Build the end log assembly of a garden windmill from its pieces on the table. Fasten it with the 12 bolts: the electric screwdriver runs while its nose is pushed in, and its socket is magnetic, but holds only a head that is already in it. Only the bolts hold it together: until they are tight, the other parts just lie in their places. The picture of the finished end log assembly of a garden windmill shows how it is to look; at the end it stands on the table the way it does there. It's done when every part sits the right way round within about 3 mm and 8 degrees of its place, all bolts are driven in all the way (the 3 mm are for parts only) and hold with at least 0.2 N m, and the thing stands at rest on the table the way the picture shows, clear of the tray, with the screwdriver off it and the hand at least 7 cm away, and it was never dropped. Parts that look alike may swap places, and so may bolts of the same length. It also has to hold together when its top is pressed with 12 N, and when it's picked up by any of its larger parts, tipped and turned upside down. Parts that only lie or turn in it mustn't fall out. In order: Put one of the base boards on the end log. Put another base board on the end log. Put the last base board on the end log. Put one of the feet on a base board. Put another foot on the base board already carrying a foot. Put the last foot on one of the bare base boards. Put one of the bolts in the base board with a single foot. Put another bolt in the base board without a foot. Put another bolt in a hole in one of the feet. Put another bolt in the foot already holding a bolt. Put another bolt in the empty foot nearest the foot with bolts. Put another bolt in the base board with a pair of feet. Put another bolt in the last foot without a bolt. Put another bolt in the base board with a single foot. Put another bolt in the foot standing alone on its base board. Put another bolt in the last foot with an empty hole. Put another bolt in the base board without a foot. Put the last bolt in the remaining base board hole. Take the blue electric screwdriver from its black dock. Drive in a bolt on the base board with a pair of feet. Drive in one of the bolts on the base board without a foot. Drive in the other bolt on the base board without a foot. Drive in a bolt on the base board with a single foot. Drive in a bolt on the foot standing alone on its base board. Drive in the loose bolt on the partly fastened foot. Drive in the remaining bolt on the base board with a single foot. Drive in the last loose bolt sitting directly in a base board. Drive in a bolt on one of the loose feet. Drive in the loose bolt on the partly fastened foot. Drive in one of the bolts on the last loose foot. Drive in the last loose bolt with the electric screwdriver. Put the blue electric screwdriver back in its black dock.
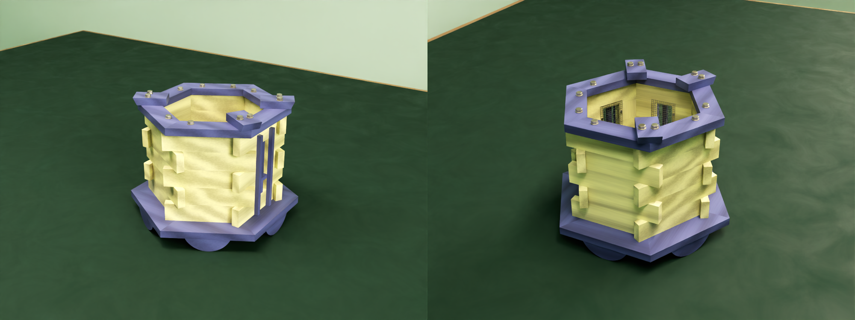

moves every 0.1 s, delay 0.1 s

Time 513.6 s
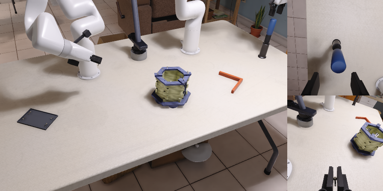C538 R449656509571555544562479425006e382581578 L681637606500600500414500449056e577565632

R557499506510507489500
R554499504510506490500
R551500499510506490500
R550501493510506490500
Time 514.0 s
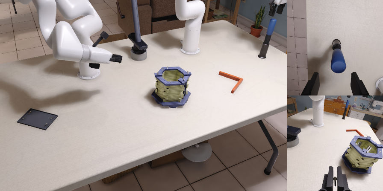C538 R472656511581538545554483418006e379579567 L681637606500600500414500449056e577565632

R550502488511505490500
R548501482510505490500
R547500478510505491500
R547499474511505491500
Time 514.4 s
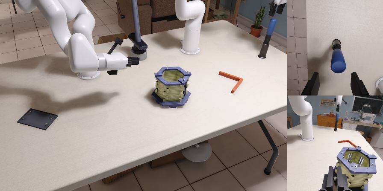C538 R492656505587519545547488413006e383575543 L681637606500600500414500449056e577565632

R546499471511505491500
R545501472510504491500
R543502473510504492500
R534506478508503494500
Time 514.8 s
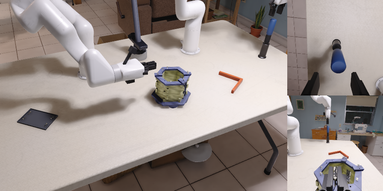C538 R511655495590501543543496410006e388583516 L681637606500600500414500449056e578565632

R524510485506502496500
R512515492503502498500
R506517497
R502515499e504508492
